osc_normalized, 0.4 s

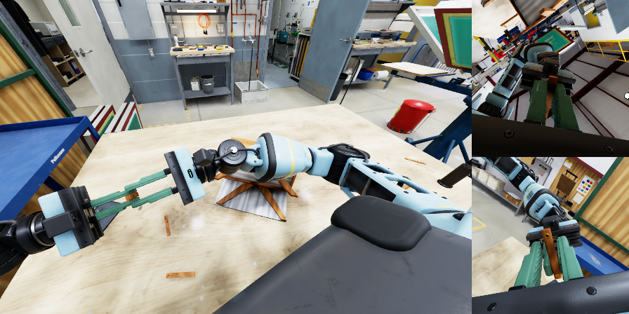R 440 39 287, -1 100 -1, 71 1 71, 22. L 464 57 261, 0 -100 0, 71 0 70, 11. Base. Head -30 42. Camera 190 -41 547, 64 -37 -67, -50 -87 0

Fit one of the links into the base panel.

[-0.003, 0.009, 0.000, 0.000, 0.000, 0.000, 0.65, 0.000, 0.000, 0.000, 0.000, 0.000, 0.000, 0.85, 0.000, 0.000, 0.000, 0.000, 0.000]
